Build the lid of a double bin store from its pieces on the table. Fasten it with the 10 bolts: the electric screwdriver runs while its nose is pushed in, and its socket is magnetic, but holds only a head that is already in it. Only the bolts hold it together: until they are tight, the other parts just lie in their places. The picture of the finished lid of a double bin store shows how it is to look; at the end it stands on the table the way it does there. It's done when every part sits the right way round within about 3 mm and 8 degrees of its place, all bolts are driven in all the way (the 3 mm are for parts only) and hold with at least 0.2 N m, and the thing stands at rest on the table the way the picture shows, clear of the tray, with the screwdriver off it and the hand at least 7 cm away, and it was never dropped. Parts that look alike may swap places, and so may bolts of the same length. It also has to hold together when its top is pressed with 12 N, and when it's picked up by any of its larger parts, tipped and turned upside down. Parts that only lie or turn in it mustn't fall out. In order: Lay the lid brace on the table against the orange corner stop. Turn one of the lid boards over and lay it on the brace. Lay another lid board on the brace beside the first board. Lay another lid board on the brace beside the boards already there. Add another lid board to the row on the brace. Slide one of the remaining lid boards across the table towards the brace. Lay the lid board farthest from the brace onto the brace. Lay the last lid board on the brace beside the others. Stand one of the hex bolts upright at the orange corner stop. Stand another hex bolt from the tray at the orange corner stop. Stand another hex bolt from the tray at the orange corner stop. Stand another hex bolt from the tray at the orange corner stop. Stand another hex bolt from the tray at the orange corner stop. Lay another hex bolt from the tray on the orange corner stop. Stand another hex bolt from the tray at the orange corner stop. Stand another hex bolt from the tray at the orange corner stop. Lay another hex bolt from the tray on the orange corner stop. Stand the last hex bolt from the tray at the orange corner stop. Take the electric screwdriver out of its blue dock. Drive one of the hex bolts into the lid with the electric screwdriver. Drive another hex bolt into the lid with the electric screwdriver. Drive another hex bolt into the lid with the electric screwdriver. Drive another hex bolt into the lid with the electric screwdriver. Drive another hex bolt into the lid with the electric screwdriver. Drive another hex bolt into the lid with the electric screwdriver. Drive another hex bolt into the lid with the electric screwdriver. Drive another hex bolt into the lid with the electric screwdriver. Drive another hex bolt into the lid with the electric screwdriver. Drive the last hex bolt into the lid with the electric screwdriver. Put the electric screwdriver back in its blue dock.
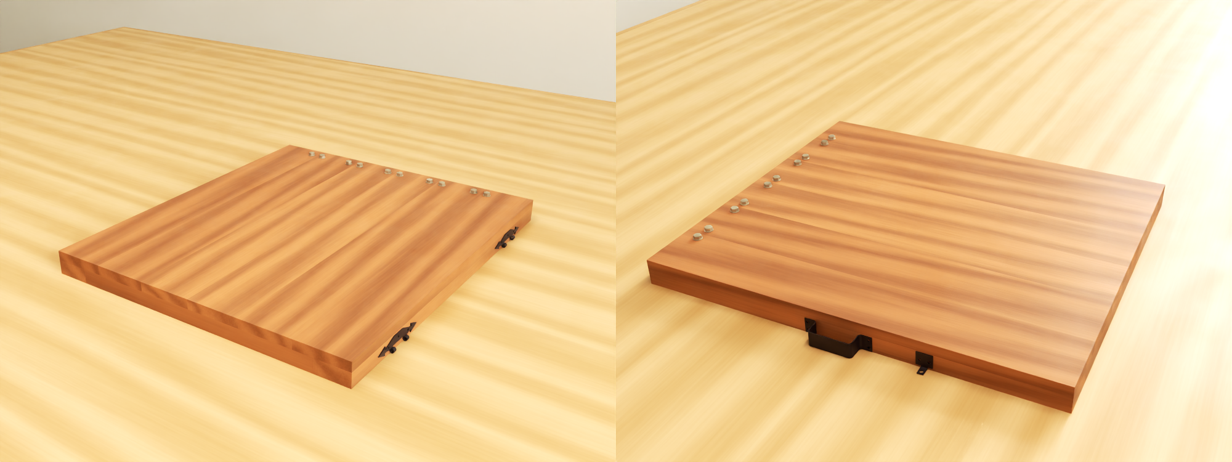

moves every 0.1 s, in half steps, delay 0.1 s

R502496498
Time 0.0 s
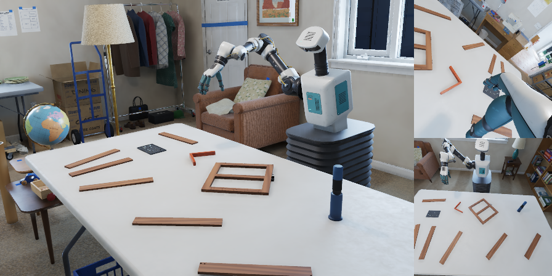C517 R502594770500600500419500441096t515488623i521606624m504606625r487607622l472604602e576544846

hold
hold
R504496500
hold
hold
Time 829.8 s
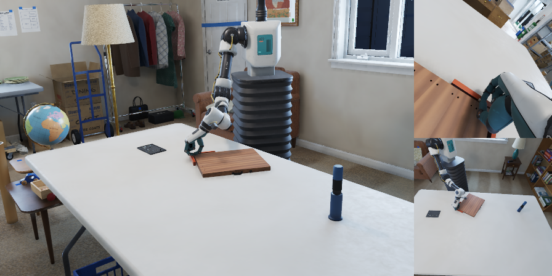C517 R475666726497600499402496481000t518541606i519553607m507545563r490543556l478541551e514608810

hold
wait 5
Rt500502499i500499499
Rt500499500i500501500
Rt500498500i500502500
hold
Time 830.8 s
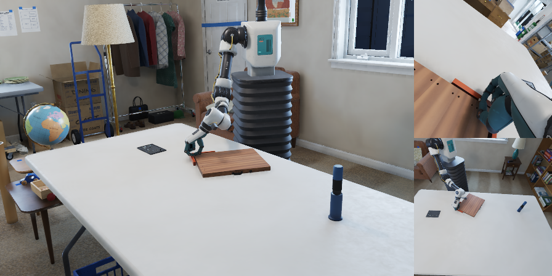C517 R475666725496600499402496481000t518540606i519554607m507545563r490543556l478541551e514608810

Ri500502500m500499502r500499502l500499501
Rt500499500m500499506r500500503l500499504
Rt500499501r500498506l500499503
Rm499500506r500499503l501499506
R502498502t500499501m499500506r500497504
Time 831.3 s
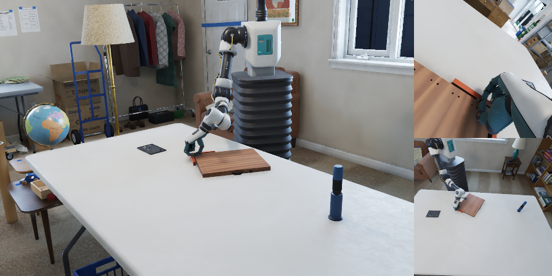C517 R475666725496600499402496481000t518538606i519556607m507544569r490541561l478540555e514608810

R506498502r500498503l501499504
R506500502m500500502l500500502
R504498502m500500501r500500502
R498496502i499501501m500500501
R492496501r500501501
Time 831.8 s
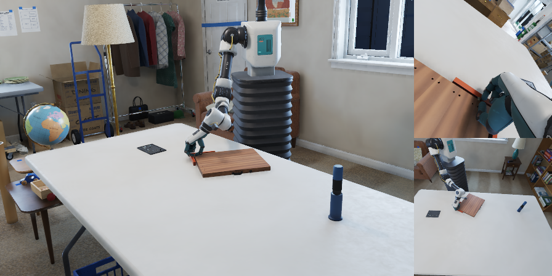C517 R475667726496600499402496481000t518538607i519556607m506543574r490540565l479539559e515608810

R490496501r500501501
hold
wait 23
Rt500499500
Rt500498500i500501500
R502492502
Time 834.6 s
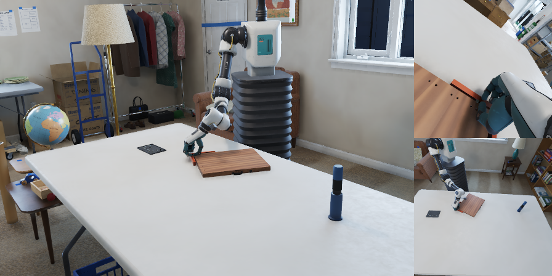C517 R474667725496600499402496481000t518537607i518557608m506543574r490541566l479539559e514608810

R502488502
R502484502
R502480502
R502478502
R496474504
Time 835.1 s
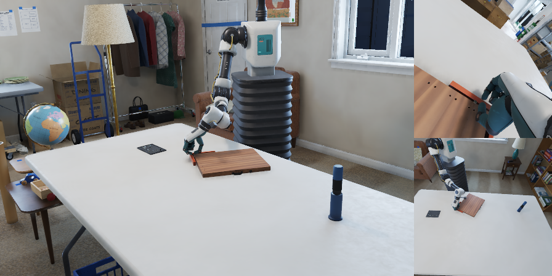C517 R474663725496600499402496481000t518536607i518558608m506543574r490541566l479539559e513608811

R489470511
R473468522502502500500
R460470535500508500500t500499500i500501500
R445474548500514500500t500497500i500503500
R432478561500518500500
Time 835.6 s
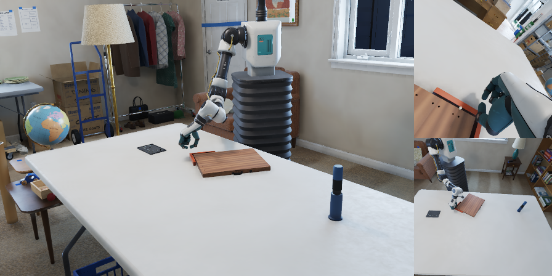C517 R466657732496600499401496486001t518535607i519559608m506543574r490541566l479539559e505608816

R422482565500522500500
R422486565500524500500
R420490563502526500500
R420494563502526500500
R418498564500528502500
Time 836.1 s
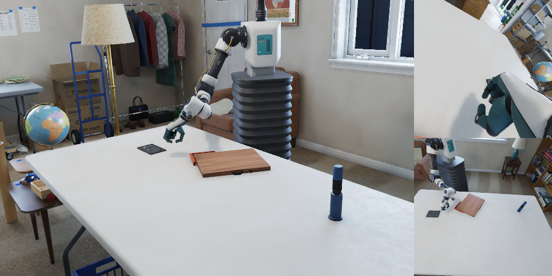C517 R446655748497600500400497507004t518533607i518561608m506543574r490541566l479539559e487602826

R420500563500526502500
R424502561500526500500
R430504557500524500500
R437506552502522500500
R443506548502518500500
